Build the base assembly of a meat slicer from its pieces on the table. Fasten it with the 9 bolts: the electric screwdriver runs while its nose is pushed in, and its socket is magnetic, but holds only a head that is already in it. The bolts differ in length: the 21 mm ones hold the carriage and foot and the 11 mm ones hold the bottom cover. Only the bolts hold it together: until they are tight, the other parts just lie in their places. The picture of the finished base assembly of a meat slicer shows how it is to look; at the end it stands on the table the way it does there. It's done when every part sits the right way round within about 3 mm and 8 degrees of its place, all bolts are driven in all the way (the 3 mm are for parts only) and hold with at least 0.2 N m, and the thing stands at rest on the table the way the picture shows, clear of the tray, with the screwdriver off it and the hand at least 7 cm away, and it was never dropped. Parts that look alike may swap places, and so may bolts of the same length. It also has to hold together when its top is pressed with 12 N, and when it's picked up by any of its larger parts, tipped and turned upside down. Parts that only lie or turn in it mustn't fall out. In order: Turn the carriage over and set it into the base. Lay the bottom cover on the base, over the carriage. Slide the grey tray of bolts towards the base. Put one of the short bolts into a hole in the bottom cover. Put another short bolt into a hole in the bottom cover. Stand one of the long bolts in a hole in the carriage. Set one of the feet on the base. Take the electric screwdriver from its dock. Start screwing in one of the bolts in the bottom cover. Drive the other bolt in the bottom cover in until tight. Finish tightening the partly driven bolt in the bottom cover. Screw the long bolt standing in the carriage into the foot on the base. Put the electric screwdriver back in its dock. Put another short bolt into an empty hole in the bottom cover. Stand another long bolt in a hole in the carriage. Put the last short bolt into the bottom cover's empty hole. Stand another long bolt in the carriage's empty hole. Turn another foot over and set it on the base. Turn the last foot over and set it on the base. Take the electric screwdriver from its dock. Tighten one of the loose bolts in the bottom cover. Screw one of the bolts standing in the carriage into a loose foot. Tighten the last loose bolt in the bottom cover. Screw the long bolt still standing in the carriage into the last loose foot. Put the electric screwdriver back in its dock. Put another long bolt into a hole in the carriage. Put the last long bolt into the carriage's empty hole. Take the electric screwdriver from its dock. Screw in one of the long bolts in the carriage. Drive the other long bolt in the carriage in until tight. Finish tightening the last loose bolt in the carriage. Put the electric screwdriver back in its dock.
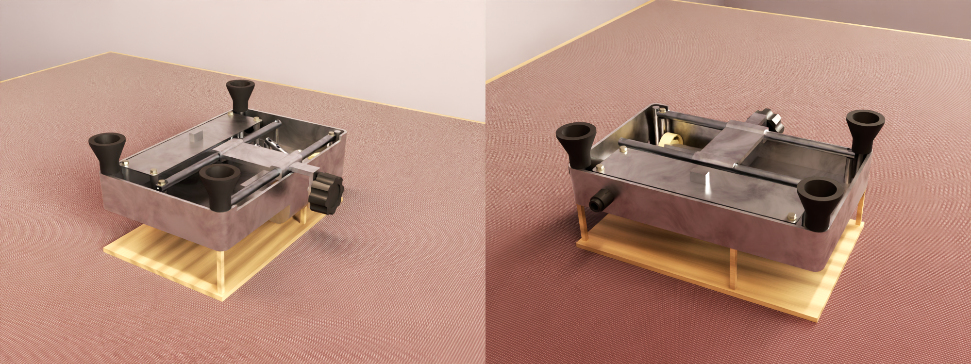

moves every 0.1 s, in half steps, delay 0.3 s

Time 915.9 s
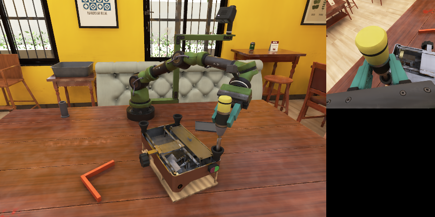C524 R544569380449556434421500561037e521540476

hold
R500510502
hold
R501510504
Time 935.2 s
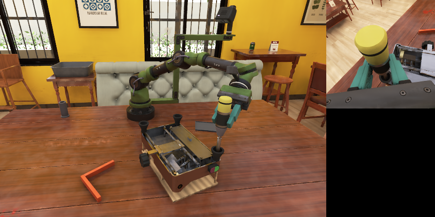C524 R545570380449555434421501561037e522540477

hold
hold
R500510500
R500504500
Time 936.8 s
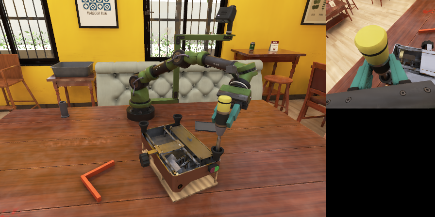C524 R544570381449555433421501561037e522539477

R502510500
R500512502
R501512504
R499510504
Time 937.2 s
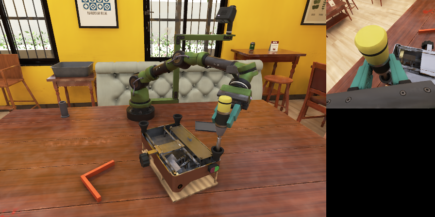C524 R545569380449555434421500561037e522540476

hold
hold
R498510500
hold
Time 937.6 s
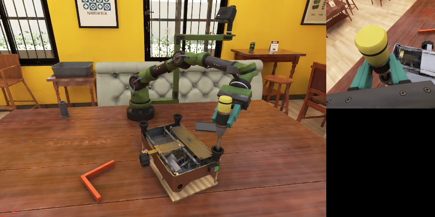C524 R545570381449555434421501561037e522540477

hold
R500510500
hold
hold
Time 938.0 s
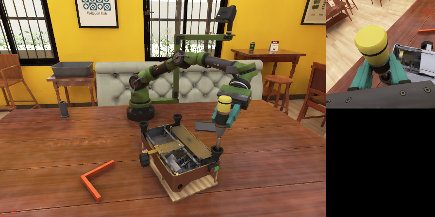C524 R544570381449555434421500561037e522539477

R500508500
R500504500
R500502502
R499504504
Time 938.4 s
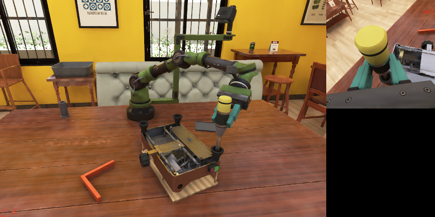C524 R544570381449555434421501561037e522540477

R498506502
R498506500
R498506498
R497506496
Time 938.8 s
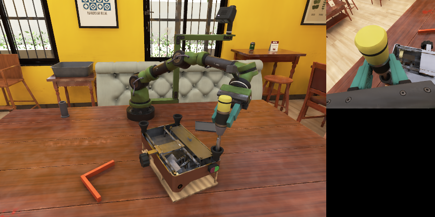C524 R544569381449555434421501561037e522539477

R499506496
R501506496
R504508499
hold
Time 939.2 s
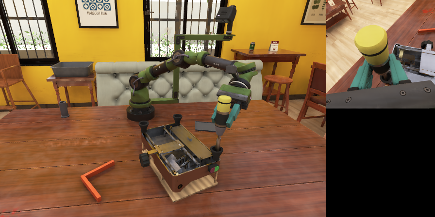C524 R544570381449556434421501561037e521539477

R503510504
R501510506
hold
R497508505
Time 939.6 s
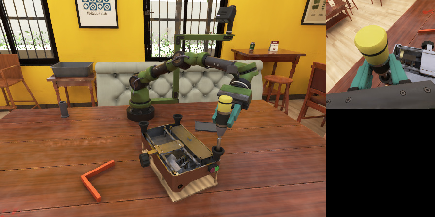C524 R545569380449555434421501561037e522540476

R496510503
R496510501
R497508496
R502510498
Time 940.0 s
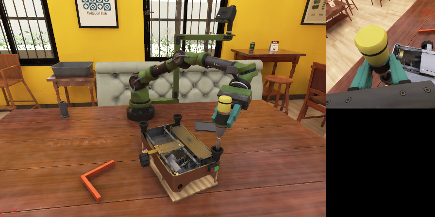C524 R544570381449554433421501561037e522539477

hold
hold
hold
hold
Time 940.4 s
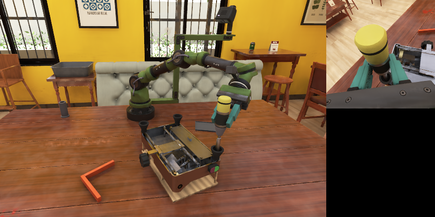C524 R544570381449555434421500561037e522540477

hold
hold
R499500496
R499496496
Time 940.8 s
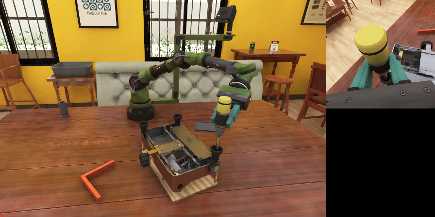C524 R544570381448555434421499561037e522540477

R500496498
R500498500
hold
R500498498
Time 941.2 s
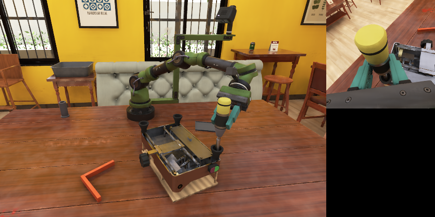C524 R544571381449556435421499561037e522540476

R499500496
R499500494
R501500494
R503500495
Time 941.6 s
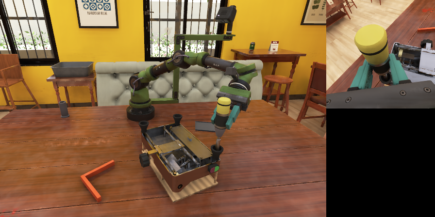C524 R544571381449556435421500561037e522539477

hold
R506502497
R504502499
hold
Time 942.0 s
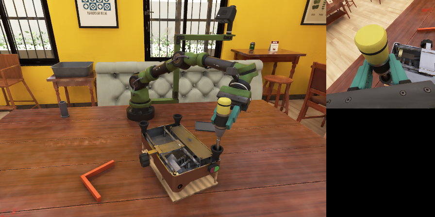C524 R544571381449557435421499562037e522540476

R502502500
R500504500
R498504500
R498504498
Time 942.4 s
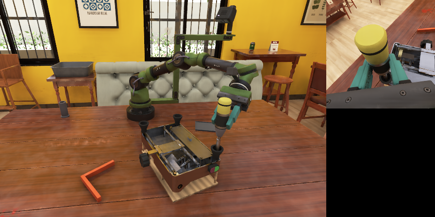C524 R544571381448556435421499562037e522541476

hold
R501504496
R503502495
hold
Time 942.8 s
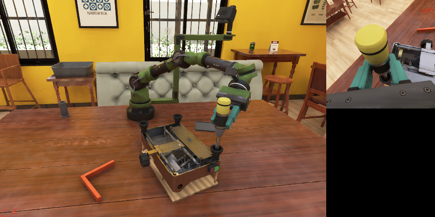C524 R544571381449556435421500561037e522539477

hold
hold
hold
hold
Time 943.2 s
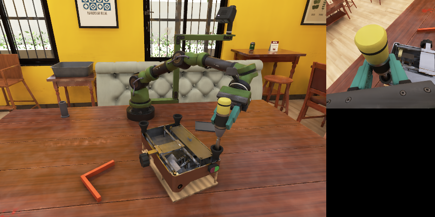C524 R544571381449556435421499561037e522540476

R501494496
R501484496
R501478496
R500478498
R500486498
hold
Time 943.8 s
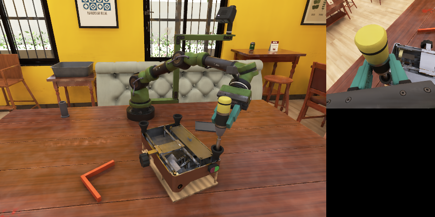C524 R544569381449556435421500562037e522540476

R500500500
R500506502
R500506502
R502506502
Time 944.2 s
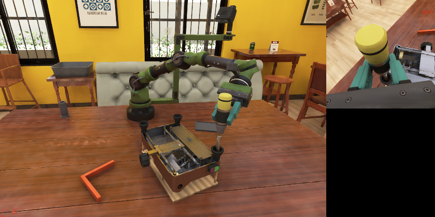C524 R544567380449556434421500561037e521540476

R500506502
R498508502
R498506500
R500508500
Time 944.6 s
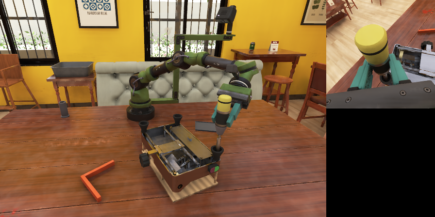C524 R544569380449556434421500561037e521540476

hold
R500508500
hold
R500508502
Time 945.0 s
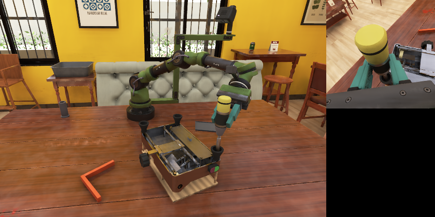C524 R544570380449555434421500561037e521540477

hold
R498508502
R498510502
hold
R500510500
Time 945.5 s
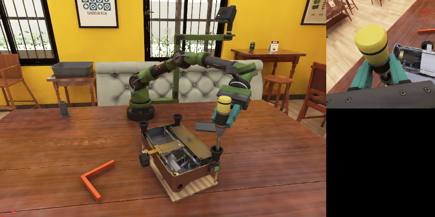C524 R544570380449555434421501561037e522539477

hold
R500512500
hold
R502510500
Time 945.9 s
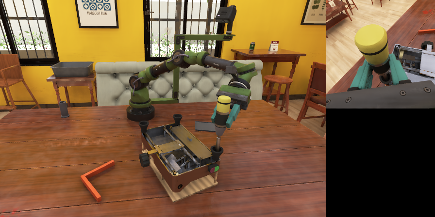C524 R544570380449555433421501561037e522539477

R502512502
hold
R500510502
hold
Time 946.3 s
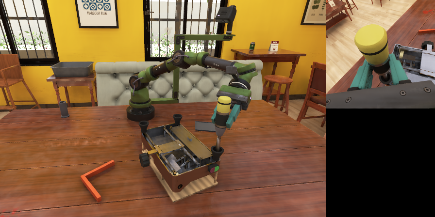C524 R544570380449555434421501561037e522540477

hold
hold
hold
hold
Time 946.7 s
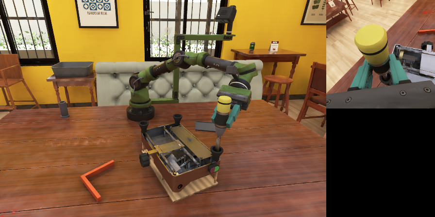C524 R544570380449555434421500561037e522540477

hold
R498508502
R500506502
hold
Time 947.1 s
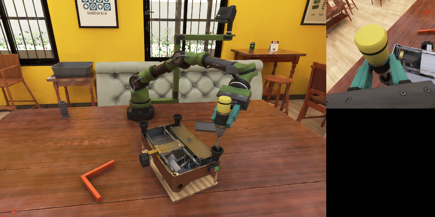C524 R544570380449555434421500561037e522540477

R502508502
R502510502
R501510504
R498508502
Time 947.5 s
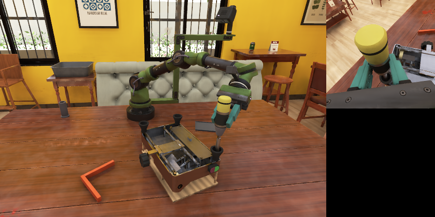C524 R544570380449555434421500561037e522540477

R498508502
R498510500
R498512498
hold
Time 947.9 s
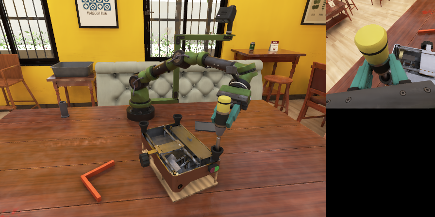C524 R544570381449554434421500561037e522539477

R500512498
R502512500
R502512500
R502512502
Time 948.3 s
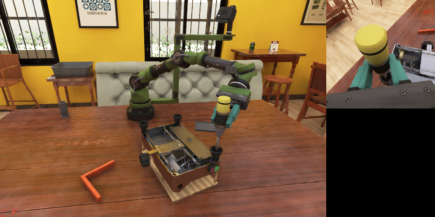C524 R544570380449555434421501561037e521539477

R503512504
R501512506
hold
R498512502
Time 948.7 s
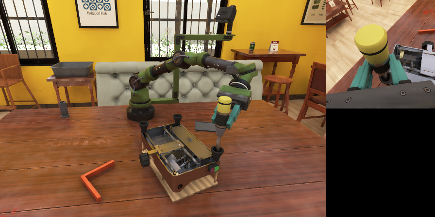C524 R544570380449555434421501561037e522540477

R498510500
hold
R500512500
hold
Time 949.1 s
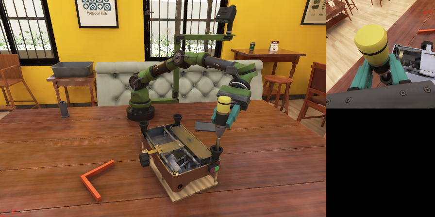C524 R544570381449554434421500561037e522539477

hold
hold
hold
R498504500
